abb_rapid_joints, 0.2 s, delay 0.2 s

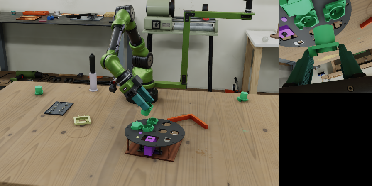R joints 21 30 17 94 17 78 -124, 453 85 927, 2 68 -73, -98 16 12, 48. Camera 1726 242 1466, -92 -14 -36, -15 99 1
MoveAbsJ [20.8,30.4,17.0,93.6,16.6,77.6,-124.4], vmax, fine, tool0;
g_MoveTo 48.2;

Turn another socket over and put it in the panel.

MoveAbsJ [23.6,34.5,23.7,102.9,34.5,72.8,-132.7], vmax, fine, tool0;
g_MoveTo 38.3;
